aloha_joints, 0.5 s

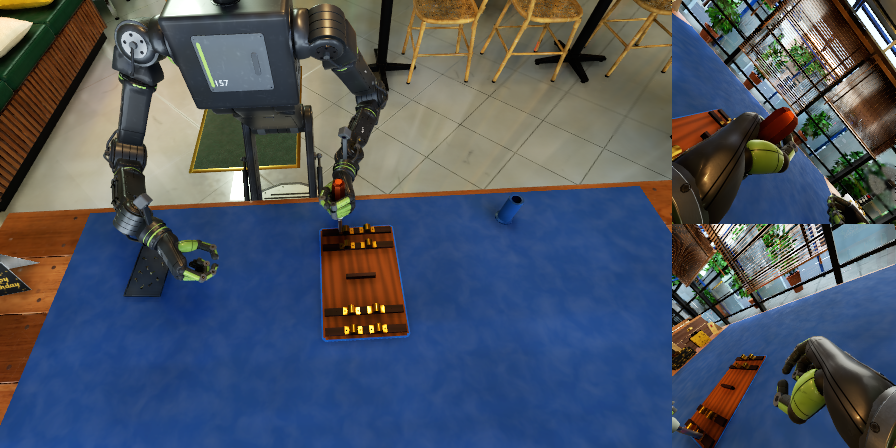R joints 22 29 -26 99 74 -44 35, 510 -49 126, -7 91 -42, 100 8 0, 2, tips 17 34 107, 18 59 108, 7 43 75, -10 40 66, -21 39 60. L joints -26 26 -4 129 -39 -6 146, 413 184 176, 63 -77 3, -77 -63 -10, 0, tips 35 -63 103, 20 -37 69, 6 -36 69, -9 -32 65, -21 -30 63. Torso joints 391. Base. Camera 860 225 824, -53 0 -85, 4 100 -2
[-0.458, 0.455, -0.072, 2.246, -0.677, -0.111, 2.542, 0.00, 0.035, -0.063, 0.103, 0.020, -0.037, 0.069, 0.006, -0.036, 0.069, -0.009, -0.032, 0.065, -0.021, -0.030, 0.063, 0.377, 0.498, -0.446, 1.723, 1.290, -0.765, 0.611, 0.02, 0.017, 0.034, 0.107, 0.018, 0.059, 0.108, 0.007, 0.043, 0.075, -0.010, 0.040, 0.066, -0.021, 0.039, 0.060, 0.391, 0.000, 0.000, 0.000]

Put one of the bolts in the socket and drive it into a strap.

[-0.458, 0.437, -0.074, 2.229, -0.683, -0.097, 2.537, 0.00, 0.035, -0.066, 0.102, 0.021, -0.047, 0.058, 0.005, -0.046, 0.057, -0.011, -0.043, 0.051, -0.022, -0.041, 0.046, 0.378, 0.498, -0.447, 1.723, 1.290, -0.765, 0.612, 0.02, 0.017, 0.035, 0.106, 0.018, 0.059, 0.108, 0.007, 0.043, 0.075, -0.010, 0.040, 0.066, -0.021, 0.039, 0.060, 0.391, 0.000, 0.000, 0.000]
